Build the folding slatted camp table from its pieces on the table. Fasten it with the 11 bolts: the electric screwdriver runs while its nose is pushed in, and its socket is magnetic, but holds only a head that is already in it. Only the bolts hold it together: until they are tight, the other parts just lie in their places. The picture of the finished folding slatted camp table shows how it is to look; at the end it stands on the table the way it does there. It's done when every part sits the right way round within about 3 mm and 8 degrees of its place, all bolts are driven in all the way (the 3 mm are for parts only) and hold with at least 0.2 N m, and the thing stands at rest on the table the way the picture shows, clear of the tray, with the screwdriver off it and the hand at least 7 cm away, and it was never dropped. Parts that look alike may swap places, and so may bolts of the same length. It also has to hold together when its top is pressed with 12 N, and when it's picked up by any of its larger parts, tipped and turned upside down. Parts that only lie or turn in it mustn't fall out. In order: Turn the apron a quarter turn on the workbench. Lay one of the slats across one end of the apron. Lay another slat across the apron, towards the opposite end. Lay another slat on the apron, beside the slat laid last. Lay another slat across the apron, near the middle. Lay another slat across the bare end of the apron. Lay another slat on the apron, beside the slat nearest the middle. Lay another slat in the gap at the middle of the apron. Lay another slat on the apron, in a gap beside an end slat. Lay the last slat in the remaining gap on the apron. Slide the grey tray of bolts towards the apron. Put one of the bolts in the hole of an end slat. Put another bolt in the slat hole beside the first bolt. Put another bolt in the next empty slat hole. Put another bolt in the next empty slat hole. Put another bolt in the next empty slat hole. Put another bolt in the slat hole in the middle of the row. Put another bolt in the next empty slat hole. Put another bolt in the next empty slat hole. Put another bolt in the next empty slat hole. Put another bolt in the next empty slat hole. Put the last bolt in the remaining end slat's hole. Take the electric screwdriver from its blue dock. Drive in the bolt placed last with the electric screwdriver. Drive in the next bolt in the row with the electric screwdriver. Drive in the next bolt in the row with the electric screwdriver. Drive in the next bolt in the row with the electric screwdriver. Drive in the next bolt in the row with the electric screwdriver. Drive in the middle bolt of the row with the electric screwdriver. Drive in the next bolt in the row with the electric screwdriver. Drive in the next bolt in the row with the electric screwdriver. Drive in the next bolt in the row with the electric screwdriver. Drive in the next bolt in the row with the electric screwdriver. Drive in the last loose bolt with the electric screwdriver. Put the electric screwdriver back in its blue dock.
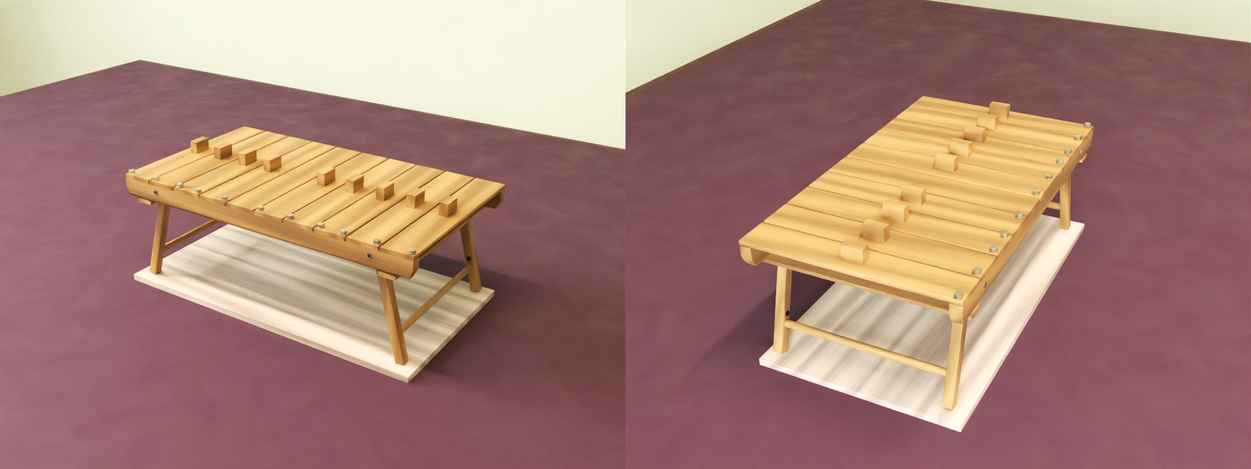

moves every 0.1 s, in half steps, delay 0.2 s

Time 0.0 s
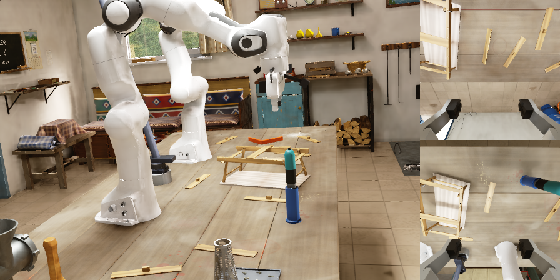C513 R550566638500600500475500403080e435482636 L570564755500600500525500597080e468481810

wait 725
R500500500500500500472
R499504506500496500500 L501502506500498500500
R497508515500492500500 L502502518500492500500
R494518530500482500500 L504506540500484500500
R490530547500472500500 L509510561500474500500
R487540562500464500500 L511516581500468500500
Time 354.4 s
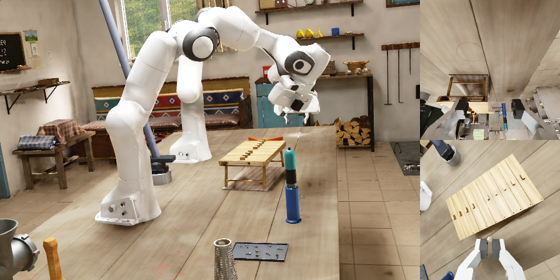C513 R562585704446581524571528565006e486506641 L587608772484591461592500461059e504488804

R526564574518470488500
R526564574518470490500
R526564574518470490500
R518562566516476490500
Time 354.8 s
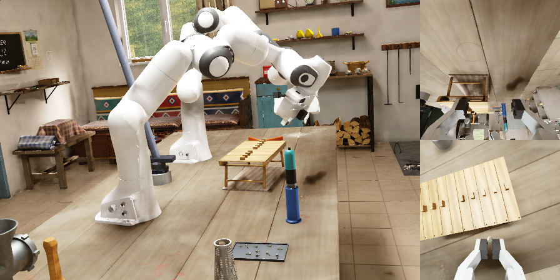C513 R567598720447582522555513582006e496519648 L587608772484591461592500461059e504488804

R507560554512482491500
R499546535507490494500
R490534521502494498500
R493518508
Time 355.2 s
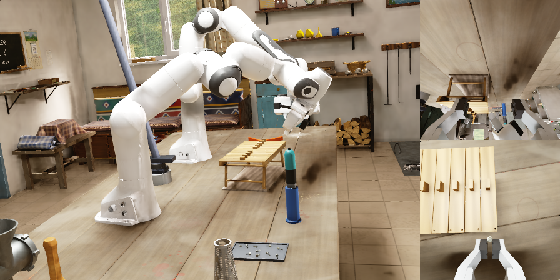C513 R570610733448582522541501591006e501534656 L587608772484591461592500461059e504488804

R496508501
hold
hold
hold
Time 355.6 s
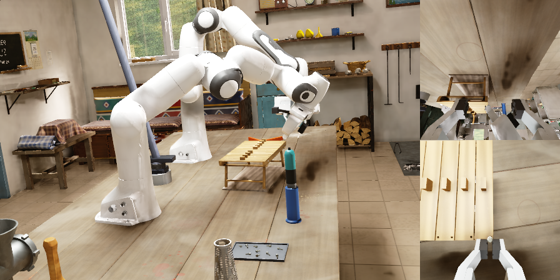C513 R569614735448583522539500592006e502536657 L587608772484591461592500461059e504488804

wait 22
R500500500502500498500
R500502500503502495500
R502502500505502495500
R502502502507502492500
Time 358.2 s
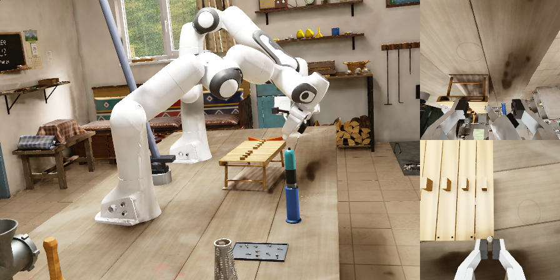C513 R569614734449583522539500592006e502536657 L587608772484591461592500461059e504488804

R502504502506502490500
R502502502506504490500
R502502500505502493500
R500504500
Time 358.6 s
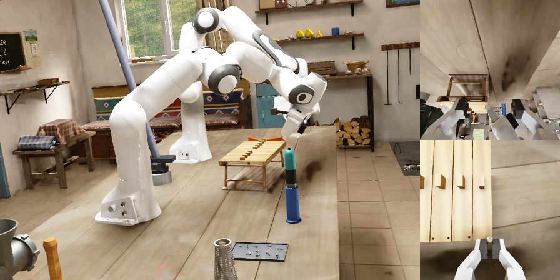C513 R569615735454585527541493591006e501532655 L587608772484591461592500461059e504488804

R500506500
R500506498
R500506498
R500506500
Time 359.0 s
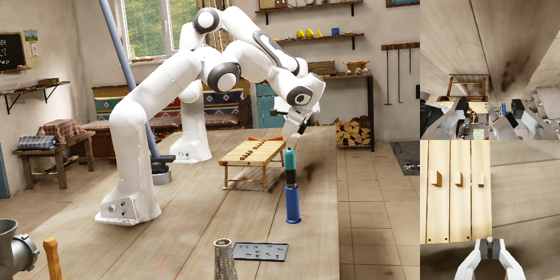C513 R569616735456585528541491591006e501530653 L587608772484591461592500461059e504488804

R502506500
R500508500
R500508500
hold
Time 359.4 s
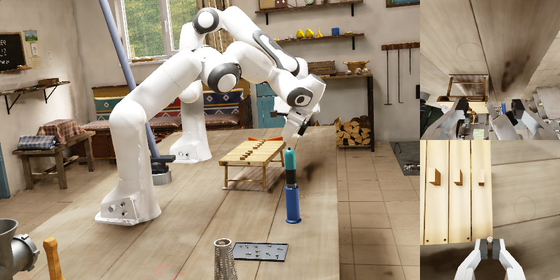C513 R569616735456585528541491591006e501531653 L587608772484591461592500461059e504488804

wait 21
R500502500
R500496500
R498494500500500502500
R498492500499500504500
R500500500
R500506500
R500510500
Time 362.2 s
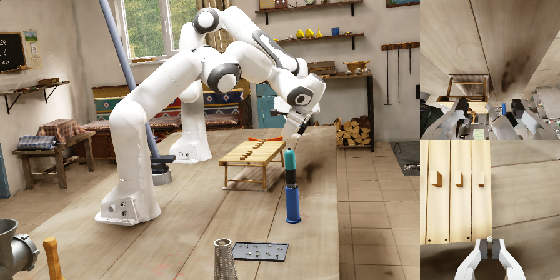C513 R569616735455585528541491591006e501531654 L587608772484591461592500461059e504488804

R500508500
R500506500
hold
hold
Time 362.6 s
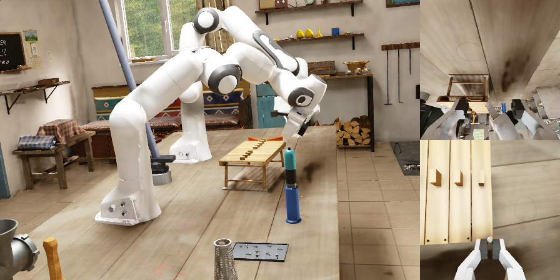C513 R569616735454584528541492591006e501532654 L587608772484591461592500461059e504488804

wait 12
R498506500
hold
hold
hold
hold
hold
hold
hold
hold
R498508500
hold
R500508500
hold
R498508498
R496506499
R496506501
hold
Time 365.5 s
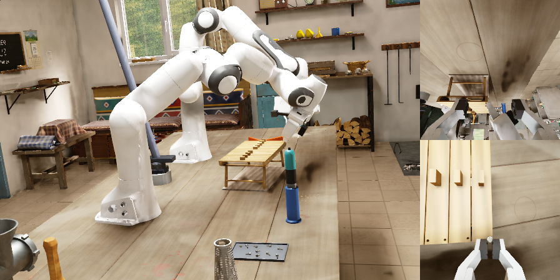C513 R569616735454584528541492591006e501532654 L587608772484591461592500461059e504488804

R498508502
hold
R500508502
R502508502
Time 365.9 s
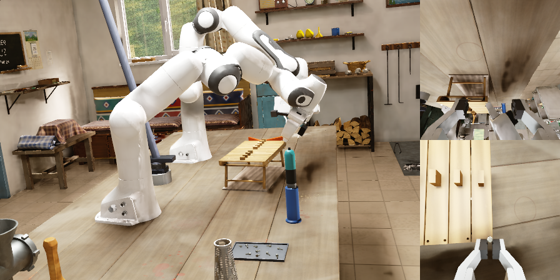C513 R569616735454584528541492591006e501532654 L587608772484591461592500461059e504488804

R502506498
R498504498
R498502500
hold
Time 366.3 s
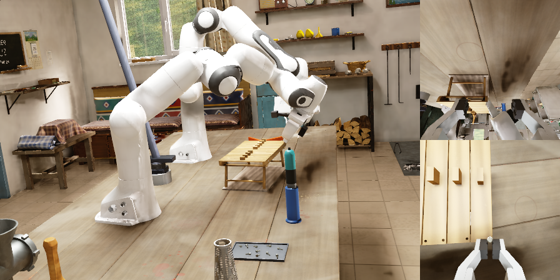C513 R570617735454584528541492591006e501533654 L587608772484591461592500461059e504488804

R498504502
R498506502
hold
R500508500
hold
R500506500
R498506500
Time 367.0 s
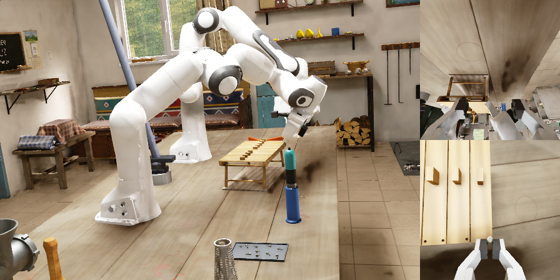C513 R570617735454584528541493591006e501533654 L587608772484591461592500461059e504488804

R498506500498500498500
R500506500
hold
R500506498
R498506498
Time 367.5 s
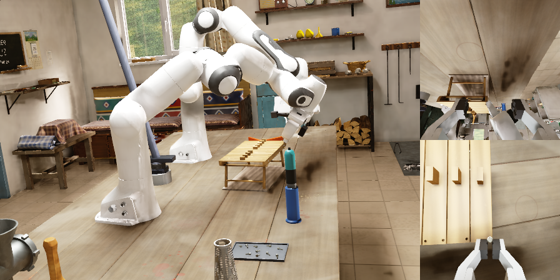C513 R570617735455585527541493591006e501533655 L587608772484591461592500461059e504488804

R496506499
R496506501
hold
R498506502
hold
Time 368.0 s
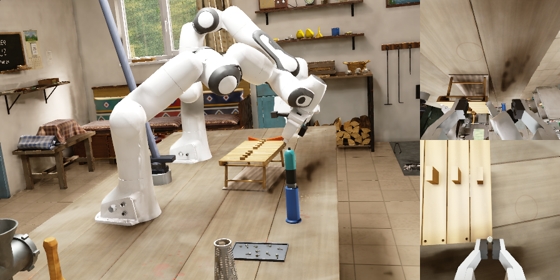C513 R570617735455585527541493591006e501533654 L587608772484591461592500461059e504488804

hold
R500506502
hold
R502506500
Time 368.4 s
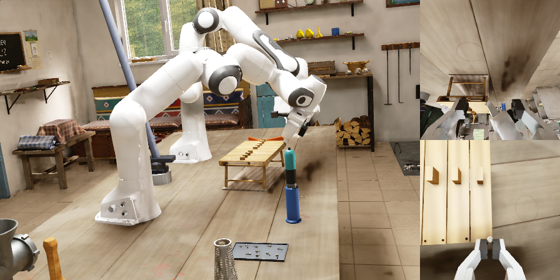C513 R570617735455585527541494591006e501533655 L587608772484591461592500461059e504488804

R500506498
R499506496
hold
R497506495
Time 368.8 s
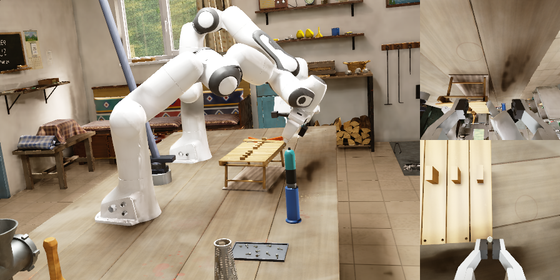C513 R570618735455585527541493591006e501533655 L587608772484591461592500461059e504488804

R496506493
R495506495
hold
R494508499
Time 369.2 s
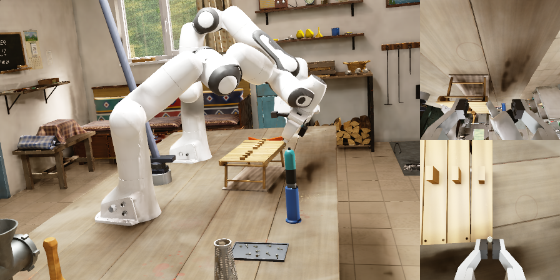C513 R570617734455585527541493591006e501532654 L587608772484591461592500461059e504488804

R492508500
R492508502
R493508504
R493508506
R493508508
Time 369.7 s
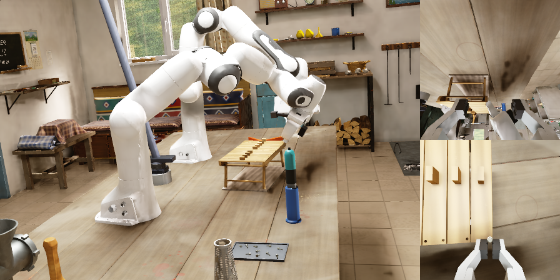C513 R569617734455585527541493591006e501532654 L587608772484591461592500461059e504488804

R496508509
R496508511
R496506511
R498506509
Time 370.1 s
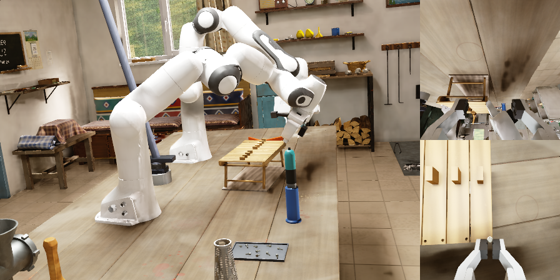C513 R570617735455585526541494591006e501533654 L587608772484591461592500461059e504488804

R501506506
R502506502
R502506500502500500500
R503504497
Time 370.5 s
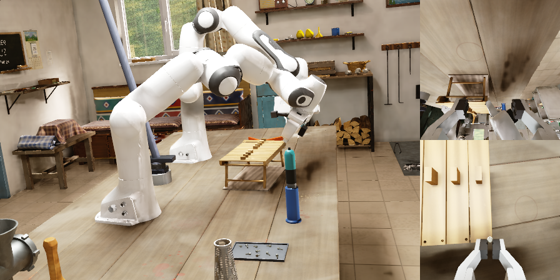C513 R570617736454585526541494591006e501533655 L587608772484591461592500461059e504488804

R505504495
R505504493
R501504494
R498504498
